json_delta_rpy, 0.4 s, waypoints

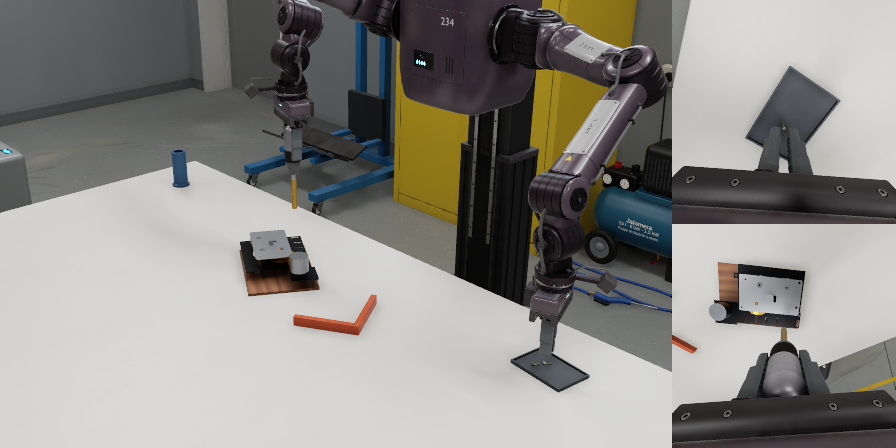R 464 -103 248, 0 0 -100, -33 -94 0, 35. L 417 551 41, 0 0 -100, 93 36 0, 8. Base. Camera 1534 1290 842, -60 -70 -40, -76 65 -1

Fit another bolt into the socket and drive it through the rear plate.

{"right": {"position": {"x": -0.1, "y": 0.2, "z": 0.9}, "grip": 0.00}, "left": {"position": {"x": -2.6, "y": 1.0, "z": 0.9}, "rotation": {"roll": 0.0, "pitch": 0.0, "yaw": -34.6}, "grip": 0.17}, "base": {"forward": 0.0, "left": -0.1, "turn_left": 0.0}}
